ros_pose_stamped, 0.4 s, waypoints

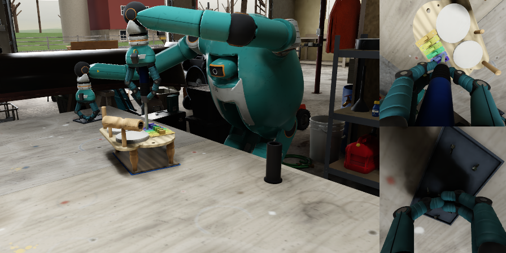R 529 -513 2, 0 0 -100, -66 75 -1, 0, tips 0 -6 129, 12 5 130, -12 5 130. L 574 102 205, -4 2 -100, 69 -72 -4, 17, tips 0 18 145, 12 -18 146, -12 -15 147. Base. Camera 1105 1008 383, -59 -76 -26, -79 62 -3
right_pose: {position: {x: 0.5293, y: -0.5128, z: 0.0024}, orientation: {x: -0.355, y: 0.935, z: -0.003, w: 0.001}}
right_gripper: {position: 0.0000}
right_thumb: {thumb_x: 0.0000, thumb_y: -0.0064, thumb_z: 0.1287}
right_index: {index_x: 0.0115, index_y: 0.0053, index_z: 0.1301}
right_middle: {middle_x: -0.0115, middle_y: 0.0054, middle_z: 0.1301}
left_pose: {position: {x: 0.5745, y: 0.1018, z: 0.2045}, orientation: {x: -0.927, y: -0.374, z: 0.018, w: 0.016}}
left_gripper: {position: 0.0170}
left_thumb: {thumb_x: 0.0000, thumb_y: 0.0175, thumb_z: 0.1447}
left_index: {index_x: 0.0115, index_y: -0.0178, index_z: 0.1457}
left_middle: {middle_x: -0.0115, middle_y: -0.0153, middle_z: 0.1468}
base: {forward: 0.0000, left: 0.0000, turn_left: 0.000}

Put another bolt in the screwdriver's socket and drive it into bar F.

right_thumb: {thumb_x: 0.0000, thumb_y: -0.0041, thumb_z: 0.1276}
right_index: {index_x: 0.0115, index_y: 0.0046, index_z: 0.1296}
right_middle: {middle_x: -0.0115, middle_y: 0.0047, middle_z: 0.1296}
left_pose: {position: {x: 0.5743, y: 0.1018, z: 0.2045}, orientation: {x: -0.927, y: -0.374, z: 0.018, w: 0.017}}
left_gripper: {position: 0.0020}
left_thumb: {thumb_x: 0.0000, thumb_y: -0.0084, thumb_z: 0.1312}
left_index: {index_x: 0.0115, index_y: 0.0084, index_z: 0.1337}
left_middle: {middle_x: -0.0115, middle_y: 0.0026, middle_z: 0.1390}
base: {forward: 0.0000, left: 0.0002, turn_left: 0.000}
